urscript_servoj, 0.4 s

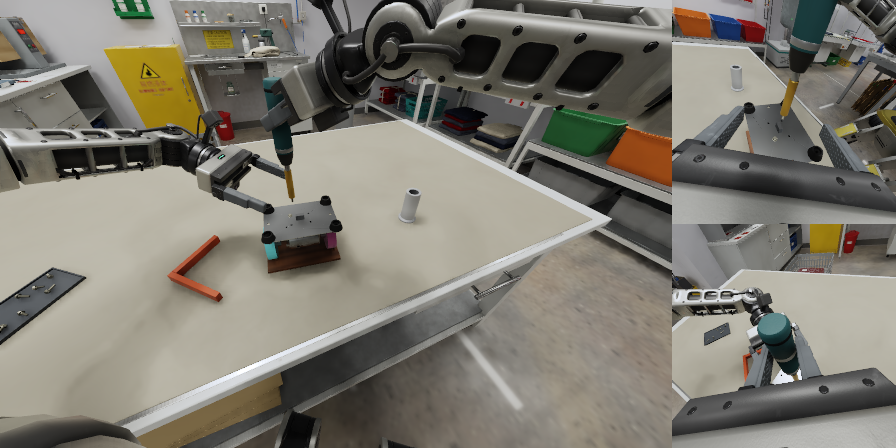R joints 107 11 -88 90 -88 37 17, 465 188 302, 30 81 -50, 94 -34 0, 31. L joints 105 64 -121 84 -5 70 -101, 465 226 169, 0 -95 -32, -100 0 0, 106. Torso joints 293. Base. Head 13 42. Camera 122 19 413, 73 17 -67, 22 -98 0
servoj([1.8659, 0.1909, -1.5300, 1.5656, -1.5348, 0.6413, 0.2921]) # right
rq_move(184) # right
servoj([1.8271, 1.1198, -2.1052, 1.4582, -0.0954, 1.2194, -1.7702]) # left
rq_move(10) # left
set_torso([0.293])
set_base([0.000, 0.000, 0.0000])
set_head([0.2239, 0.7288])

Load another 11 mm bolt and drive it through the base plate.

servoj([1.8232, 0.3198, -1.5586, 1.7095, -1.5919, 0.6035, 0.3119]) # right
rq_move(207) # right
servoj([1.8459, 1.1133, -2.0982, 1.5490, -0.1317, 1.1182, -1.7163]) # left
rq_move(1) # left
set_base([0.000, 0.000, -0.0004])
set_head([0.2223, 0.7286])
